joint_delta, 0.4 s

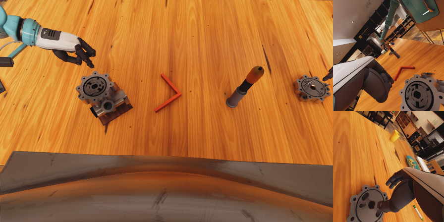R joints 74 63 -89 57 62 -51 58, 525 -612 89, -11 5 -99, 64 -76 -11, 50, tips 15 14 124, 21 79 125, 4 79 125. L joints 40 60 -35 95 117 -71 -71, 445 256 193, 4 -32 -95, -10 94 -32, 0, tips 21 -44 80, 17 -47 124, 6 -44 74. Torso joints 320. Base. Head 3 66. Camera 123 3 591, 40 2 -92, 4 -100 0

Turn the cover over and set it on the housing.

R478462488430515525522501t500500500i500500500m500500500 L498496498494499500494500t500500500i500500500m500501500 T504
